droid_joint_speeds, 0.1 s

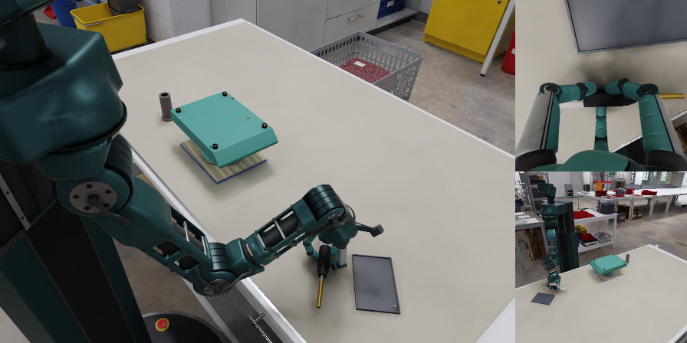R joints -34 21 107 19 -94 154, 425 273 16, 1 -3 -100, -39 -92 3, 25, tips 0 -17 146, 14 8 146, -26 15 151. Torso joints 546. Base. Camera 450 -329 813, -25 70 -67, 94 33 1

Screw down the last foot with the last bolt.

[-0.02, 0.06, 0.07, -0.01, -0.12, 0.06, 0.93, 0.000, 0.000, 0.000, 0.000, 0.000, 0.000, 0.000, 0.000, 0.000, 0.000, 0.000, 0.000, 0.00]
